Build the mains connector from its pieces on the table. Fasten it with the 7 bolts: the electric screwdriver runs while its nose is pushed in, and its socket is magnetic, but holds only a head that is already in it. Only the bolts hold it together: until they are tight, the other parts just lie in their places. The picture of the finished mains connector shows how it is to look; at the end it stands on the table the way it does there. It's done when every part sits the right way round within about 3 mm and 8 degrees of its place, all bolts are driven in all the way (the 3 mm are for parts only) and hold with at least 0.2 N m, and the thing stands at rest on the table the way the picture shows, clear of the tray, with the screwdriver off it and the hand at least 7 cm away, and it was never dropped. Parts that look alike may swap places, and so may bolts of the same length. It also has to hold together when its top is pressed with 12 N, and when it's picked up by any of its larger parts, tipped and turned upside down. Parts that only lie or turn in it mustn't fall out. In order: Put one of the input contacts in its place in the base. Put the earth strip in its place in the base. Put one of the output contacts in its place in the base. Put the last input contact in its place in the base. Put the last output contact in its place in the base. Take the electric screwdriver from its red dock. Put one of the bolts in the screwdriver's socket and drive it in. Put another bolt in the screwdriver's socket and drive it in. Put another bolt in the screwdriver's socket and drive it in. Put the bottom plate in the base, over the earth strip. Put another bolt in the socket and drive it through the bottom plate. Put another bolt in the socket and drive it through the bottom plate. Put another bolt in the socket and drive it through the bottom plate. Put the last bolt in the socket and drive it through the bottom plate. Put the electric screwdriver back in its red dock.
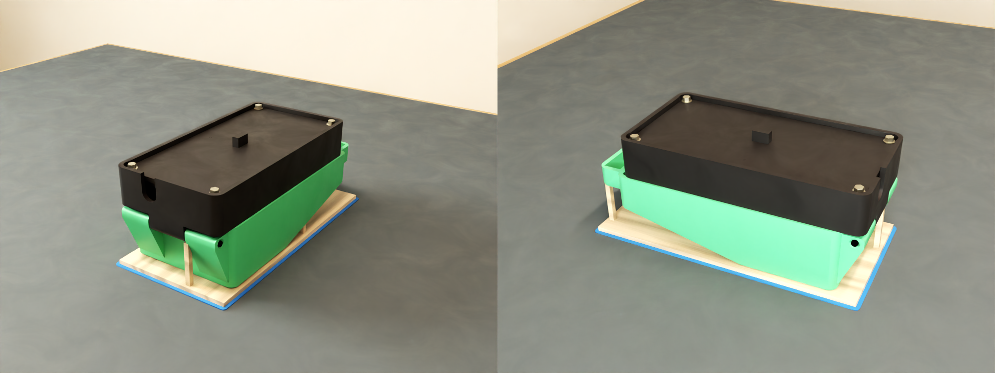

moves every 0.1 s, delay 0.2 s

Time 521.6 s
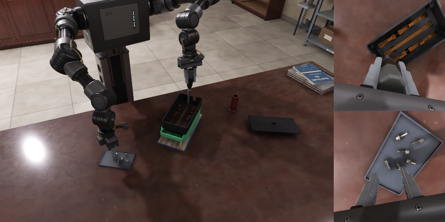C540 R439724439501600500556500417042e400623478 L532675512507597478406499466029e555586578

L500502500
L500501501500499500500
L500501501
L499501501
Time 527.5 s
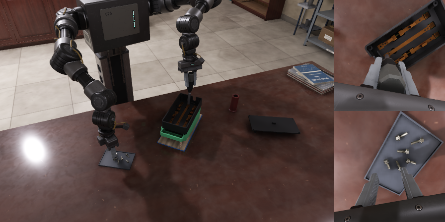C540 R439724439501600500556500417042e400623478 L533679512508597477406499466029e555589577

L499501500
L499505500
L500509500
L500509501
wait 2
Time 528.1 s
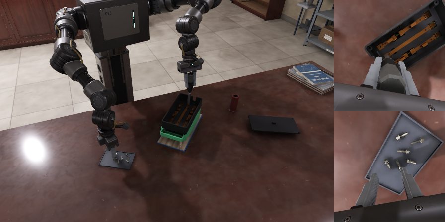C540 R438724439501600500556500417042e400623478 L532681512508597477406500466029e555590576

hold
hold
hold
L500505500
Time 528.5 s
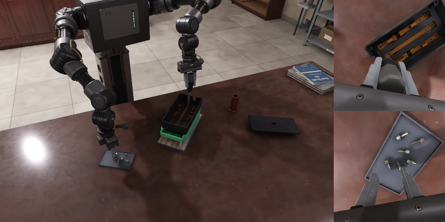C540 R439724439501600500556500417042e400624478 L532681512508597477406500465029e555590576

hold
L500505500
hold
L500505500
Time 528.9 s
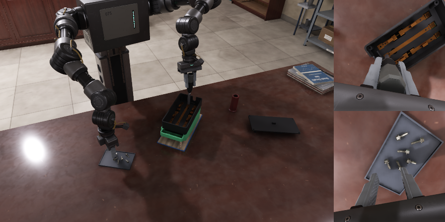C540 R439724439501600500556500417042e400624478 L532681512508597477406500465029e555590576

hold
L500505500
L500506500
hold
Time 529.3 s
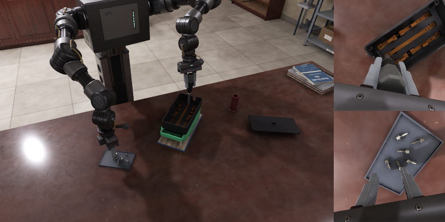C540 R439724439501600500556500417042e400623478 L532681512508597477406500466029e555591576

hold
hold
hold
hold
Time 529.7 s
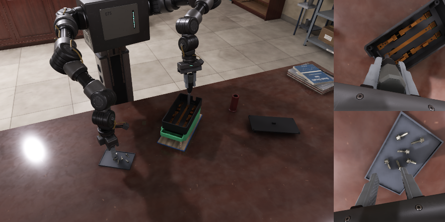C540 R439724439501600500556500417042e400623478 L532681512508597477406500466029e555591576

hold
L500505500
hold
L500505500
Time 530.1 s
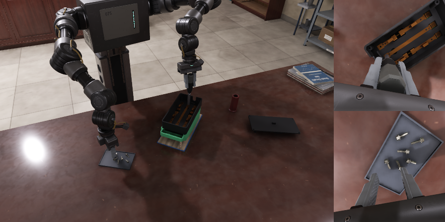C540 R439724439501600500556500417042e400623478 L532681512508597477406500466029e555591576

L500505500
hold
L500505500
L500506500
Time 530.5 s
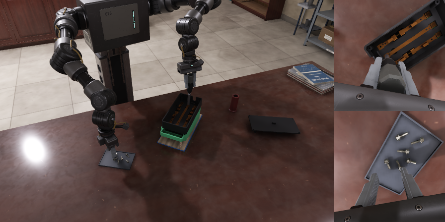C540 R439724439501600500556500417042e400623478 L532682512508597477406500466029e555591576

hold
hold
hold
hold
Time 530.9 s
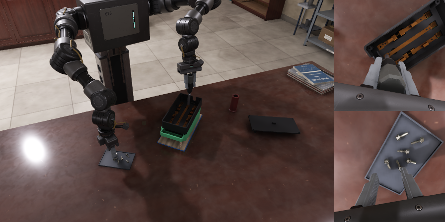C540 R439724439501600500556500417042e400623478 L532682512508597477406500466029e555591576

hold
hold
hold
hold
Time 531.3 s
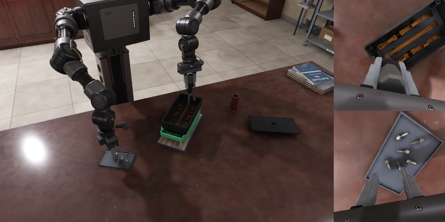C540 R439724439501600500556500417042e400623478 L532682512508597478406500465029e555591576

hold
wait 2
Le518564501
hold
hold
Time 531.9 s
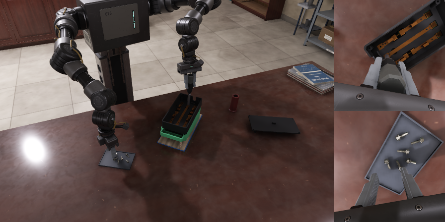C540 R439724439501600500556500417042e400623478 L532682512508597478406500466029e556595575

L503506501
L501504501
L499500500
L500495500e498491500
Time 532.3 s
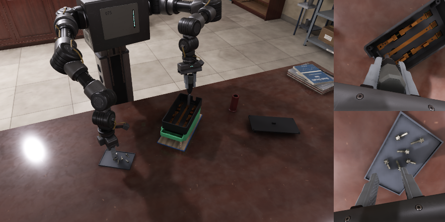C540 R439724439501600500556500417042e400623478 L532682512508597477406499466029e560607576

L500491500
L500488500e498484502
L499487501
hold
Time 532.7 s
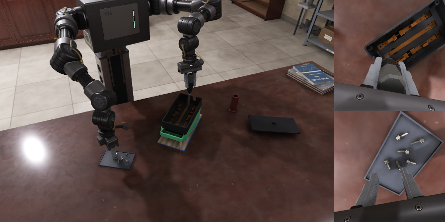C540 R439725439501600500556500417042e400623478 L533680512507597478406499466029e559603577

hold
hold
hold
hold
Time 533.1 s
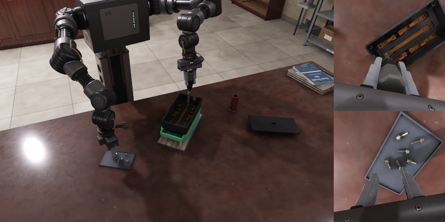C540 R439724439501600500556500417042e400623478 L532678512508597478406499466029e559601577

hold
hold
L500499500
hold
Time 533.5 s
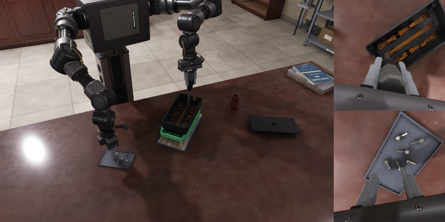C540 R439724439501600500556500417042e400623478 L532678512507597478406499466029e559601577

hold
hold
hold
hold
hold
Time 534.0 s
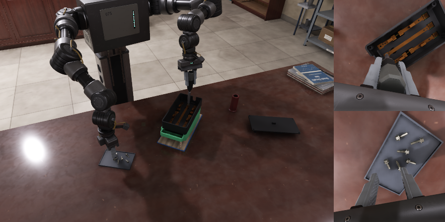C540 R439724439501600500556500417042e400623478 L532678512507597478406499466029e559601577

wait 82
R500500500500500500468
R500501501
R501503502500499500500
R502505502
R503505501500498500500
R503506501
R502506502
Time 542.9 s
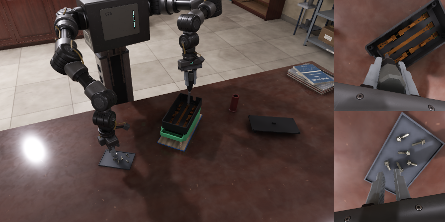C540 R439726440501600500556500417009e401625478 L532678512507597478406499466029e559601577

R501506502500499500500
R500506501
R500505501
R500503500
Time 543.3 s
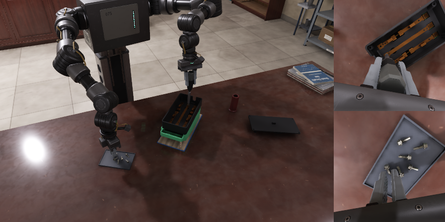C540 R440728440501600500558500419009e402627479 L532678512507597478406499466029e559601577

R500501500
R500501500
R500502501
R500502500
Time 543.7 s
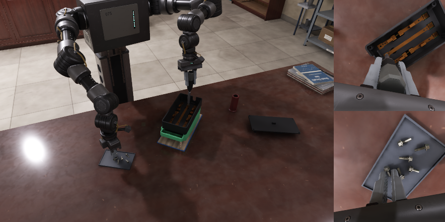C540 R440730440501600500558500419009e402627479 L532678512507597478406499466029e559601577

R500503500
R500502500
R500502501
R499502501
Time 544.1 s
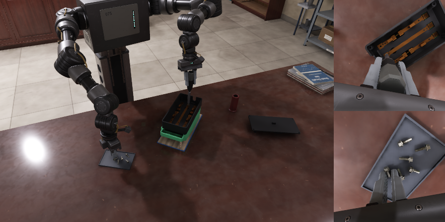C540 R440731440501600500558500419009e403628479 L532678512507597478406499466029e559601577

R499503501
hold
R500500500
hold
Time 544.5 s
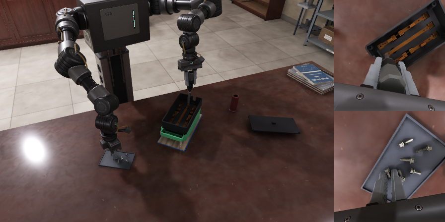C540 R440731440501600500558500419009e403629479 L532678512507597478406499466029e559601577

hold
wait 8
R500500500500500500491
hold
R501497500
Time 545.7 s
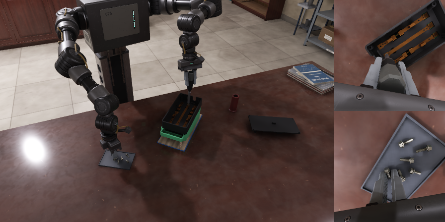C540 R440731440501600500558500419009e403629479 L532678512507597478406499466029e559601577

R501490501
R501483501
R500479501
R499482500
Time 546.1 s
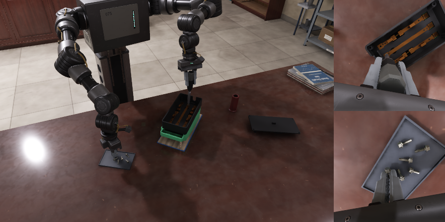C540 R441728440501600500558500419004e402626479 L532678512507597478406499466029e559601577

R499490500
hold
hold
hold
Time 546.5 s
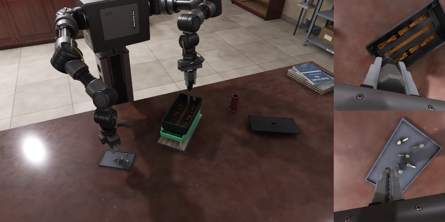C540 R441723440501600500558500419004e401623478 L532678512507597478406499466029e559601577

hold
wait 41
R500499501
R504499508501501497500 L500491501e499491501
R509499518502502493500 L499482501e496479502
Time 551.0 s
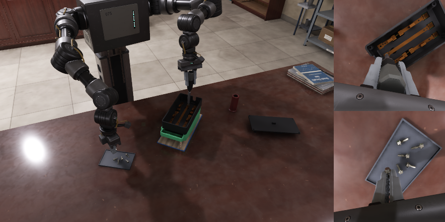C540 R441723440501600500558500419004e401623478 L532678512507597478406499466029e559601577

R514498529504503487500 L491476499e490469500
R518496538506505482500 L480477498500501500500e484466495
R523495543508506477500 L469481496e477466490
R525495545510506473500 L463486494500501500500e472468486
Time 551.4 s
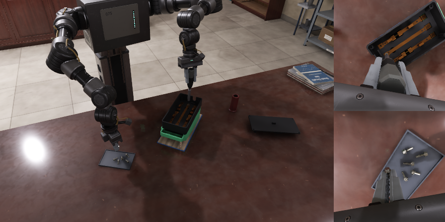C540 R445723448512599504555496417004e389622476 L531672512507597478406499466029e556591577

R525494545511507471500 L459493493500502500500
R525492544512507470500 L458496493e472488481
R525492544514507470500 L456501494500502500500
R524491544514506470500 L457502495500502500500
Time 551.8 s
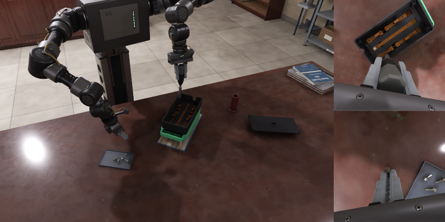C540 R455721466547588513545489411004e368631476 L516667509507597478405499468029e545582570

R524490545515505471500 L456504495500502500500
R524490546515504471500 L456505494500502500500
R524490544514504472500 L458506494500502500500
R523491544513504474500 L461507494
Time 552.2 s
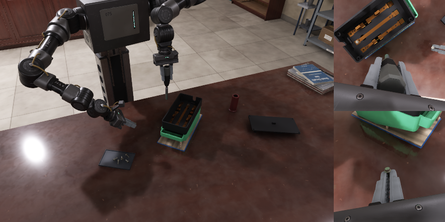C540 R464717483577560523534492406004e356647481 L498669507507597478405500470029e534583562

R522492541512503478500 L467508496500501501500
R521494536509501483500 L472509497500501501500
R520498527506501489500 L480510497
R518501516503501494500e515514506 L487510498
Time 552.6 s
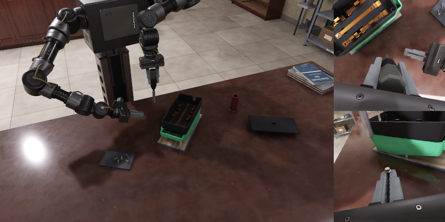C540 R473714500592528526528498404004e355663488 L484672504506597478404499472029e524585555

R512503508 L495507499
L498503500
hold
hold
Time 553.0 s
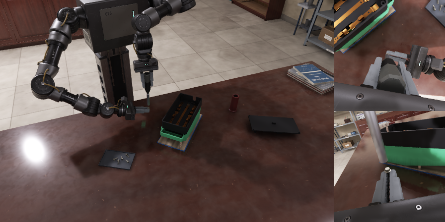C540 R479714506594519527527500404004e359667490 L479676504506597478404499472029e521588553

hold
hold
hold
hold
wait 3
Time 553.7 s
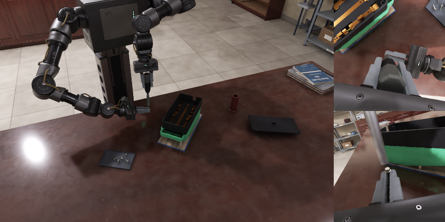C540 R479714506594519527527500404004e359666490 L479676504506597478404499472029e521587553

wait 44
L501502501500501499500
L502505501
L502507501
R500499500 L501506500
L500505500
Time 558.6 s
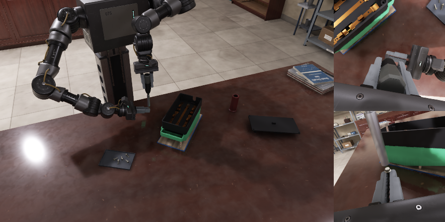C540 R479714506594519527527500404004e359666490 L479678504506597478404500473029e521589553

L500505500
L500504500
L500504500
hold
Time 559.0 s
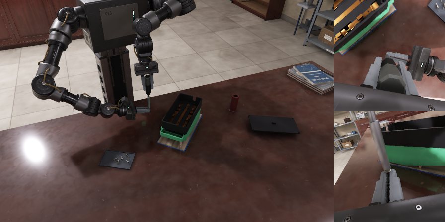C540 R479714506594520527527500404004e359666490 L479680504506597478404500473029e521590552

L500503501
L500503501
hold
L501503500
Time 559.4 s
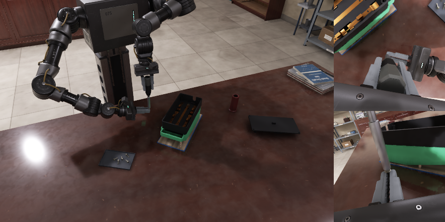C540 R479714506594520526527500404004e359666490 L479680504506597478404500473029e521590552

L500504501500500500500
hold
hold
hold
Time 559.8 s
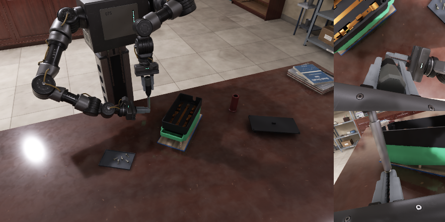C540 R479714506594521526527500404004e359666490 L480680503506597477404499473029e522591552

L500503501
hold
hold
L500500501
L500498501
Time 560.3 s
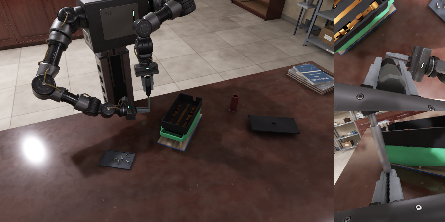C540 R479714506594520526527500404004e359666490 L480681504506597477404500473029e521591552

L500498501
L500499501
hold
R499500500500500500514
R499500500500500500505
